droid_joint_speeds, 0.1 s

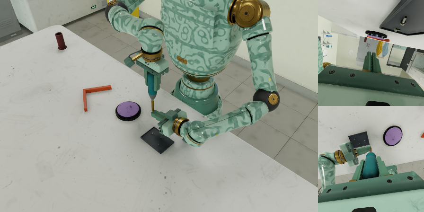R joints 92 -11 -74 71 124 -130 126, 461 113 988, 0 0 -100, 0 -100 0, 33. L joints 32 40 -38 87 143 -75 111, 461 125 842, 0 -97 -23, 100 0 0, 2. Torso joints 288. Camera 989 649 1630, -51 -49 -71, -69 72 0

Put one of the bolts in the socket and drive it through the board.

[-0.02, 0.03, -0.01, 0.06, -0.01, 0.02, 0.01, 0.79, -0.03, -0.05, 0.04, -0.06, 0.10, -0.05, -0.07, 0.96, 0.000]
